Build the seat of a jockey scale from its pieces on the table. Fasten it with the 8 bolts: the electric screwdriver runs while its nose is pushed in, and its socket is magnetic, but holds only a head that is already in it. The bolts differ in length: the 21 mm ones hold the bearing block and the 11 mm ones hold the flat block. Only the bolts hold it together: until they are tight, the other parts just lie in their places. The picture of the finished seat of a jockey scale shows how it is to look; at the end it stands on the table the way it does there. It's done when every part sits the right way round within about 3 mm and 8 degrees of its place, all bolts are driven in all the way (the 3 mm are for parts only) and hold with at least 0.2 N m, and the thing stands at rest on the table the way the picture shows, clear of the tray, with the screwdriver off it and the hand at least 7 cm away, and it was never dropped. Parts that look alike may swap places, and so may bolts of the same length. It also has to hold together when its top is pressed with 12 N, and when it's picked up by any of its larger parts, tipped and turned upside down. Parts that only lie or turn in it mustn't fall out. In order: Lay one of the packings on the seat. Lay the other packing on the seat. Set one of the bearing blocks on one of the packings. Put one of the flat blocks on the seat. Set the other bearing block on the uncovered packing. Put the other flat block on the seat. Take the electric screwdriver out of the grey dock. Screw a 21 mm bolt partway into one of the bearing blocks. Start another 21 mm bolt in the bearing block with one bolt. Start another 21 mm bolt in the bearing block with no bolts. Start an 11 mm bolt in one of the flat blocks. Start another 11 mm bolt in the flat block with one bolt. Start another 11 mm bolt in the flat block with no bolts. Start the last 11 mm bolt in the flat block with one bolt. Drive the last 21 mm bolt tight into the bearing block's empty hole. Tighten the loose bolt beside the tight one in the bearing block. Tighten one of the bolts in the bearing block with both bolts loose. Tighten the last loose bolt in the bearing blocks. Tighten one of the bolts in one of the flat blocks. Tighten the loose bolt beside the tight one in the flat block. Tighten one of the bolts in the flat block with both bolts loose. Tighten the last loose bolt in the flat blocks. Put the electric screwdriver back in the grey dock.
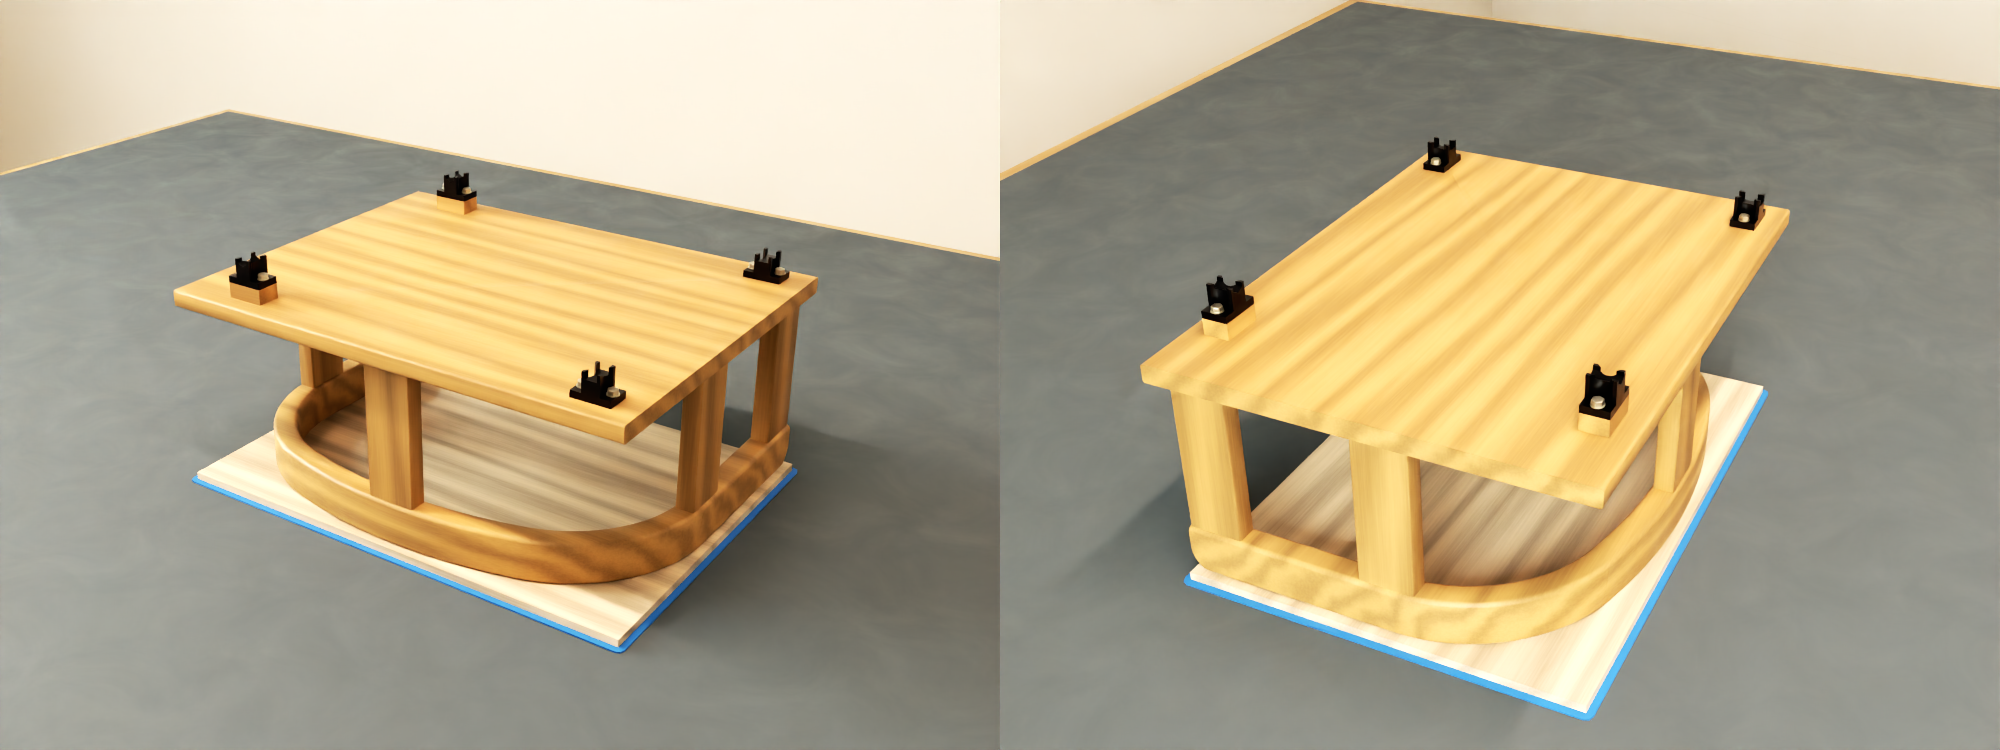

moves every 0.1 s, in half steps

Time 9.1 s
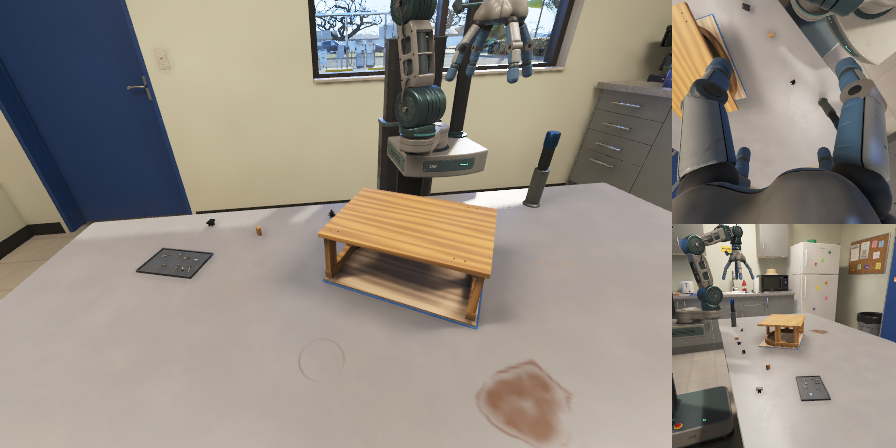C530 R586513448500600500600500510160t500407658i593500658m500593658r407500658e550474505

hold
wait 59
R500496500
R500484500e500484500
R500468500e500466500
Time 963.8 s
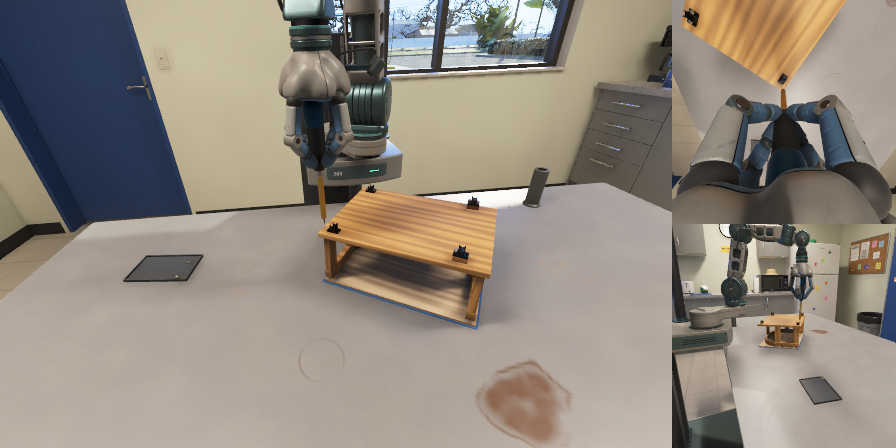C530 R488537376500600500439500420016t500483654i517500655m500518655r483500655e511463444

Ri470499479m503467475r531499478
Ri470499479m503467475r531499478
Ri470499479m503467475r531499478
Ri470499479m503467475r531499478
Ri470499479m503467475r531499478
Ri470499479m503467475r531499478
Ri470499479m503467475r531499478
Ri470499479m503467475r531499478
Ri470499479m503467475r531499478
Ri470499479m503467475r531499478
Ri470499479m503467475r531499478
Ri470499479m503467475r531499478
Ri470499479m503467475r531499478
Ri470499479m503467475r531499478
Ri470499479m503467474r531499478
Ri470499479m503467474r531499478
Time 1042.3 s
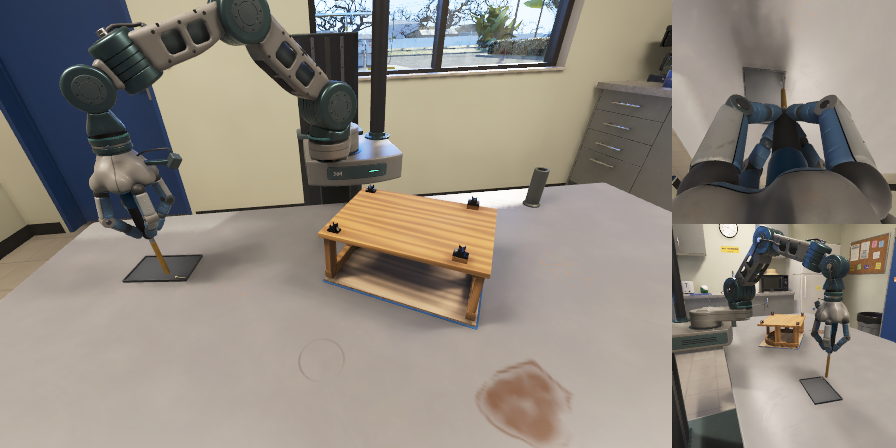C530 R397573382500600500435500424016t500483654i517500655m500518655r483500655e451483422

Rm501466474
Rm501466474
Rm501466474
Rm501466474
Rm501466474
Rm501466474
Rm501466474
Rm501466474
Rm501466474
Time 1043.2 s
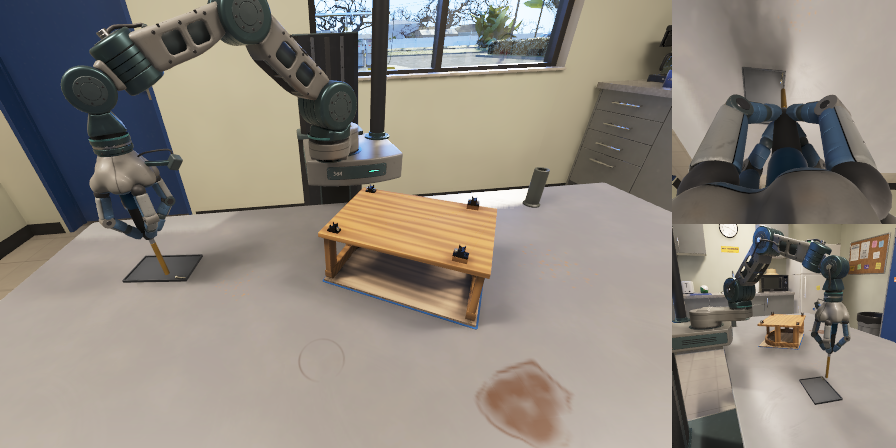C530 R397573382500600500435500424016t500483654i517500655m500518655r483500655e451482422

Rm501466474
Rm501466474
Rm501466474
Rm501466474
Rm501466474
Rm501466474
Rm501466474
Rm501466474
Rm501466474
Rm501466474
Rm501466474
Rm501466474
Rm501466474
Rm501466474
Rm501466474
Rm501466474
Rm501466474
Rm501466474
Rm501466474
Rm501466474
Rm501466474
Rm501466474
Rm501466474
Rm501466474
Rm501466474
Rm501466474
Rm501466474
Rm501466474
Rm501466474
R502500501m501466474
R507500502m501466474
R514502505m501466474
R521506507m501466474
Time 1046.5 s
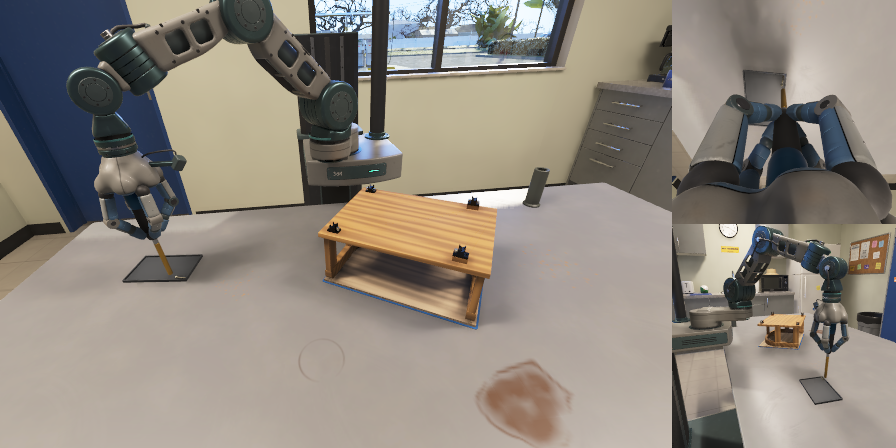C530 R399574382500600500435500424016t500483654i517500655m500518655r483500655e453482423

R516508506m501466474
R507506504m501466474
Rm501466474
R500500500m501466474
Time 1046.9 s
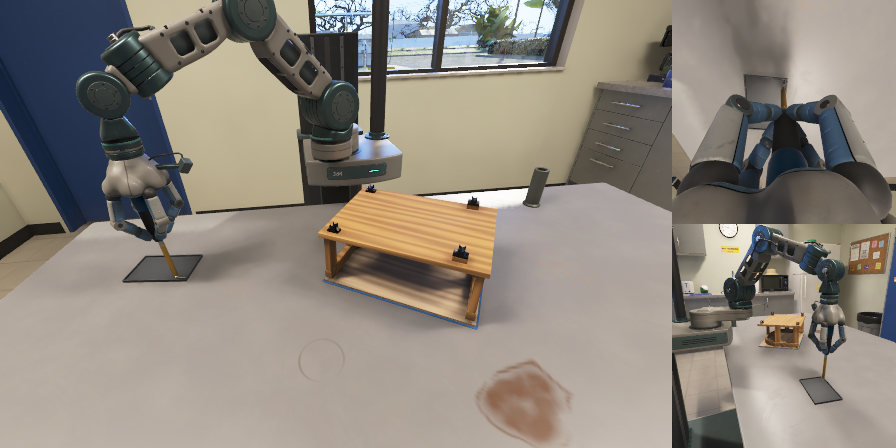C530 R401575383500600500435500424016t500483654i517500655m500518655r483500655e454481423

Rm501466474
Rm501466474
Rm501466474
Rm501466474
R500500500m501466474
R500502500m501466474
R501504502m501466474
